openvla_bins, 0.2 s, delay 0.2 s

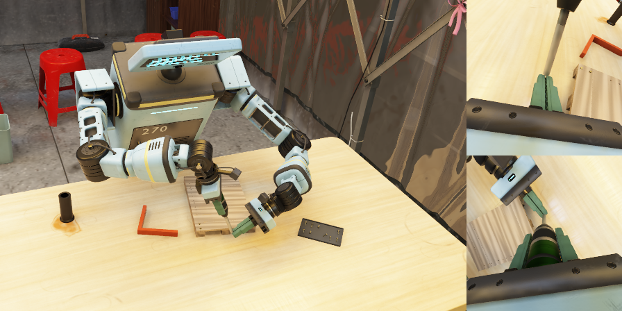R -37 151 1548, 26 72 64, 3 66 -75, 38. L 8 247 1639, -82 56 -7, -42 -52 74, 1. Base. Camera 1150, 9 -84 -54

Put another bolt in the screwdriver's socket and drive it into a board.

128 128 128 128 128 128 1 128 128 128 128 128 128 38 128 128 128
